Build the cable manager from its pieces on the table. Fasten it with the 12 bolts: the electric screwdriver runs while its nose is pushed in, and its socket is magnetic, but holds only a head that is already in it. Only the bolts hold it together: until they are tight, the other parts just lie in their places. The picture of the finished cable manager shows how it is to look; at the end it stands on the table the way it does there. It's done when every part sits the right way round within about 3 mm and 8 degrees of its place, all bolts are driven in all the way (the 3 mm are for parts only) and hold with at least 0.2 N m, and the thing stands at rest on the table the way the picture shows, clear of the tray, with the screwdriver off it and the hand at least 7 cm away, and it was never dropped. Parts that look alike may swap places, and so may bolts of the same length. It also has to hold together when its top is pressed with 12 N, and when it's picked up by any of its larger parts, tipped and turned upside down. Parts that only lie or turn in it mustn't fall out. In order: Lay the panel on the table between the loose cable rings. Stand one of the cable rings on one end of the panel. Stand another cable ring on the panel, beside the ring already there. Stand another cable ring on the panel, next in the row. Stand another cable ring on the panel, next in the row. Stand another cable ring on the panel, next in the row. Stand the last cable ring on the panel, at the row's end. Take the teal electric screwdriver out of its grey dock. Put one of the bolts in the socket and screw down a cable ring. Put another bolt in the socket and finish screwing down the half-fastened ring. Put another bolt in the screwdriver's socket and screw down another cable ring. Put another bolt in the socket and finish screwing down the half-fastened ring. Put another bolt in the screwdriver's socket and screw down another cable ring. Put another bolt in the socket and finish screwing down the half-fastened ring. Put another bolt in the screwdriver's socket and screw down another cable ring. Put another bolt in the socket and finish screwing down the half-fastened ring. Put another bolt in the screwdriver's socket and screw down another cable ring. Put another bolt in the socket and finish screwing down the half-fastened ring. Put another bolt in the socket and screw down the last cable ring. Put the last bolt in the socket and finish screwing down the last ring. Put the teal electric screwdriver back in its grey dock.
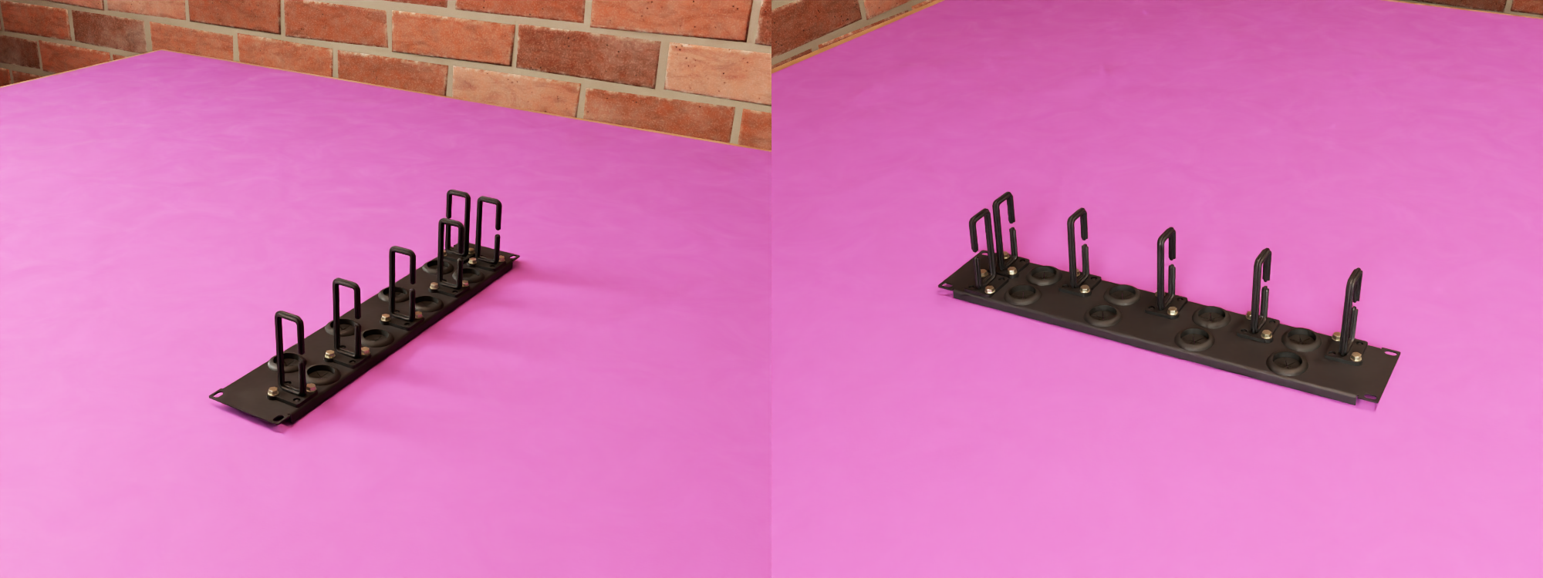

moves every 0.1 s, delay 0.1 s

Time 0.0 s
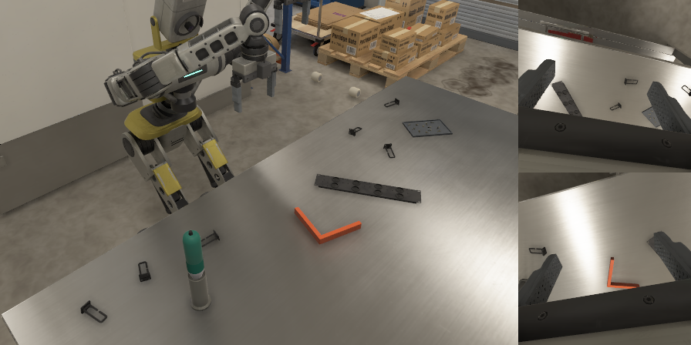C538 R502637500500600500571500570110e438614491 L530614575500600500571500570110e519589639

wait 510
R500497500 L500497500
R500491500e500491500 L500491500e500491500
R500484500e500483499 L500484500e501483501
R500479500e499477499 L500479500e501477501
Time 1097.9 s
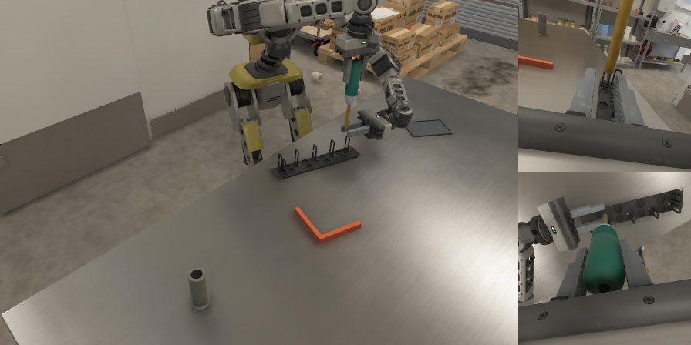C538 R570631522500600500409500459036e501592539 L569673521410498457457500590022e622666616

R483495493 L502502505501500498500
R469506489 L493503504503500495494
R460514486 L476505501504501492500
R458517485500500501500 L460507498505501489496
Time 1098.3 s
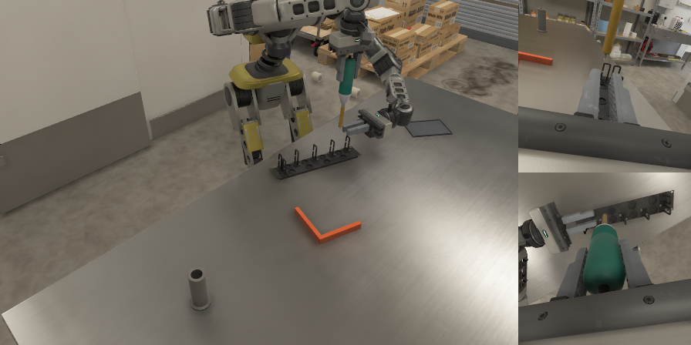C538 R563630519501600499409500459036e494592537 L569674523410502457457500590012e623665618

R458518484 L450507496506501487500
R457518484 L448506494506501486494
R457519485 L451508494506501488500
R458520487 L457512496505501490500
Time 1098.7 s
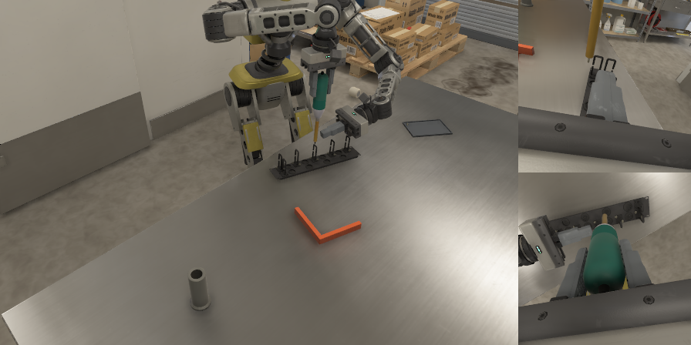C538 R544639512500600499409500459036e476597532 L549677521411523460459500591000e622661611

R466521491 L467515496503500493500
R476522494 L477517495501500496500
R487524497 L488517496
R495525497500500501500 L495515498
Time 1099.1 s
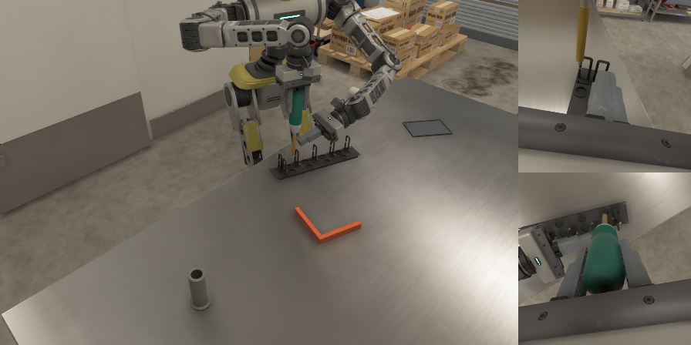C538 R529649507500600499409500459036e461603531 L534684519414534462459500591000e617658603

R499521498 L499511500
R499515499 L500508501
R499507500 L501508501
R499502500
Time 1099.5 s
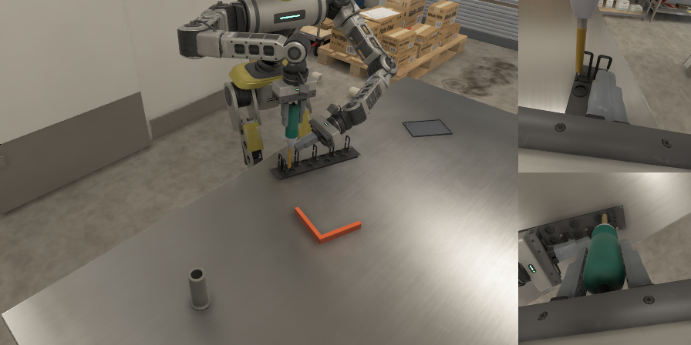C538 R528658507499600499409499459036e460607531 L532687518414533461459500591000e614661603

hold
hold
hold
hold
hold
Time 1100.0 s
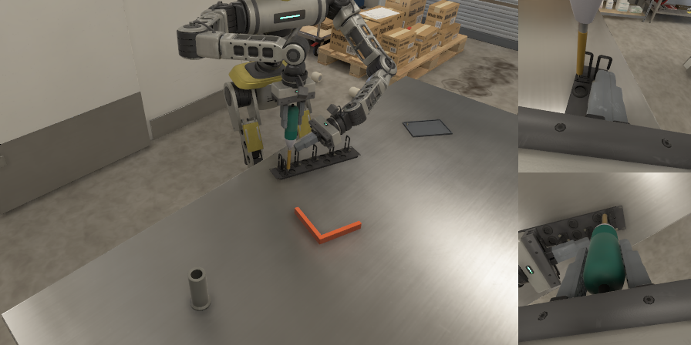C538 R527659507499600499409499459036e460607531 L532687518414533461459501591000e614661603

hold
hold
hold
hold
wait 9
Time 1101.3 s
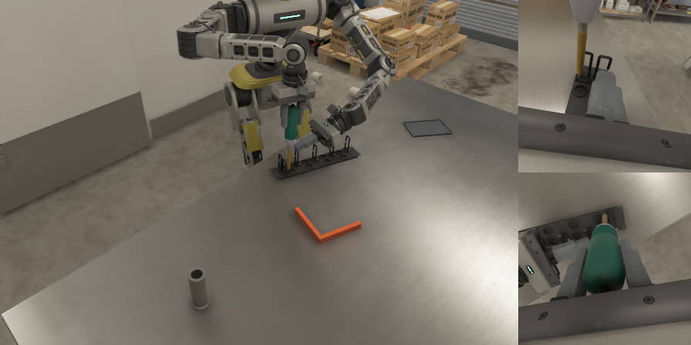C538 R527659507499600499409499459036e460607531 L532687518414533461459501591000e614661603

hold
hold
hold
hold
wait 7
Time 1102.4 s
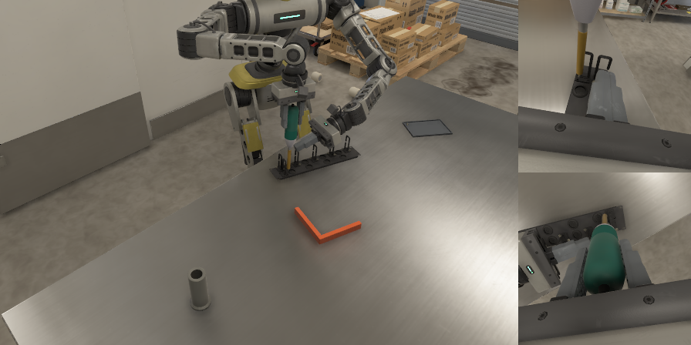C538 R527659507499600499409499459036e460607531 L532687518414533461459501591000e614661603

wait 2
R501500499
R501501499
R500502499
R499503498
R499503498
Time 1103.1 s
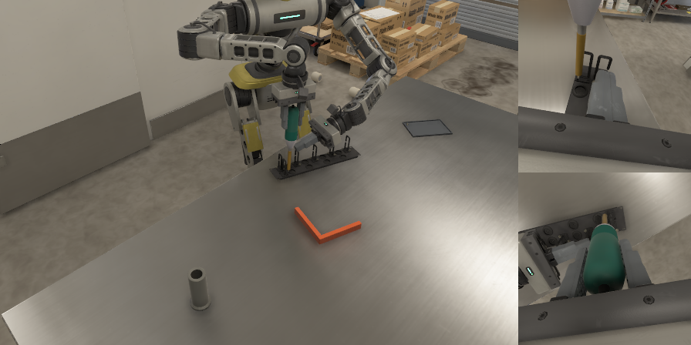C538 R527660506499600499409499459036e460608531 L532687518414533461459501591000e614661603

R499503498
R499502499
R499501500
R500501500
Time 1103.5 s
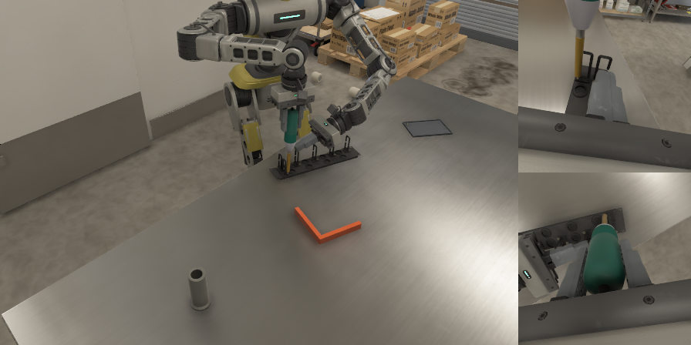C538 R527661506499600499409499459036e460608531 L532687518414533461459501591000e614661603

R500501500
R500501500
R500501500
R500502499
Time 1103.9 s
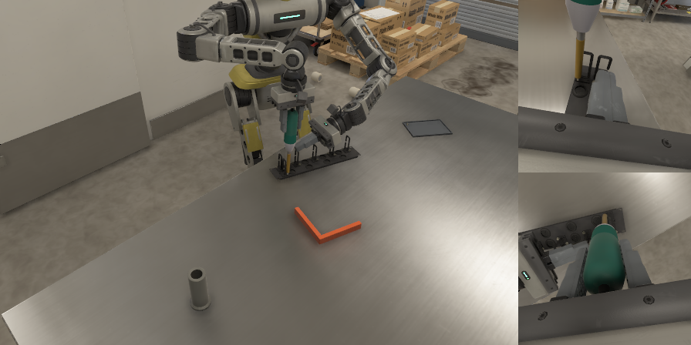C538 R527662506499600499409499459036e459609531 L532687518414533461459501591000e614661603

hold
R500501500
hold
hold
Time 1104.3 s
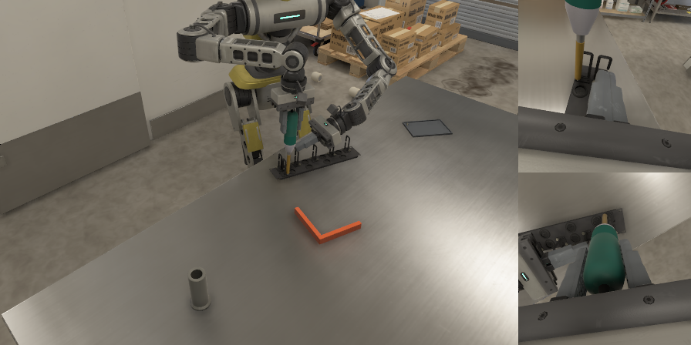C538 R527663506499600499409499459036e459609531 L532687518414533461459501591000e614661603

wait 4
R500501499
R500502499
R500503500
R501505500
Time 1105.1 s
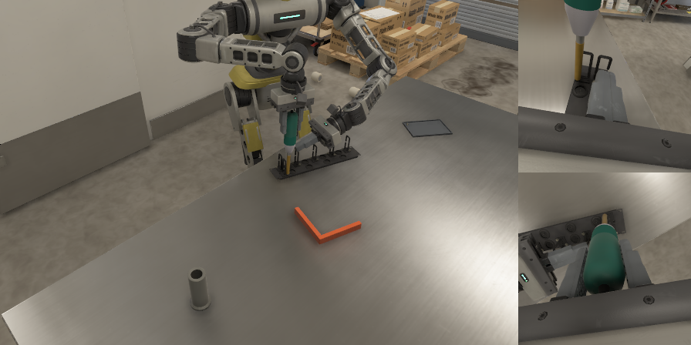C538 R527663506499600499409499459036e459609531 L532687518414533461459501591000e614661603

R501506499
R501507499
R500507499
hold
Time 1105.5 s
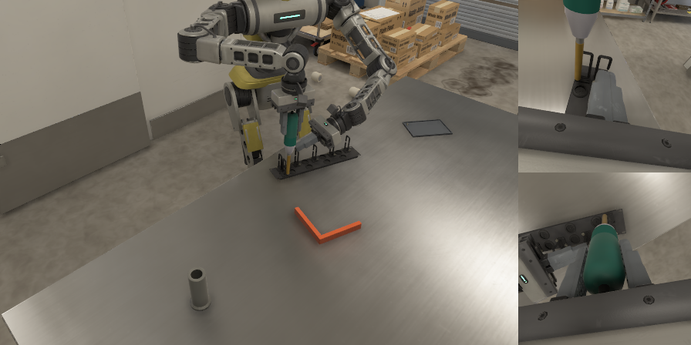C538 R527664506499600499409499459036e460610531 L532687518414533461459501591000e614661603

hold
hold
hold
hold
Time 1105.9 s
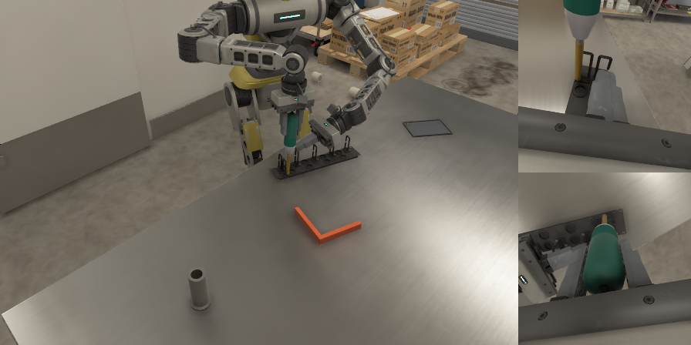C538 R527664506499600499409499459036e460610531 L532687518414533461459501591000e614661603

hold
hold
hold
hold
